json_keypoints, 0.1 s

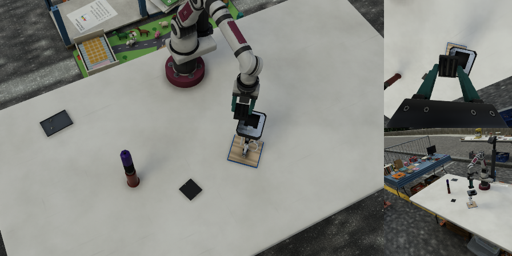R 414 21 263, -1 -1 -100, 60 80 -2, 47. Camera 1059 -482 1519, -45 22 -87, 45 90 -1
{"arm": {"points": [415.4, 22.1, 383.4, 393.9, -6.1, 264.0, 434.3, 47.1, 262.8]}}

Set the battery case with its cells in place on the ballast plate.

{"arm": {"points": [442.2, 38.6, 368.1, 423.1, 17.2, 248.2, 461.0, 59.5, 248.1]}}
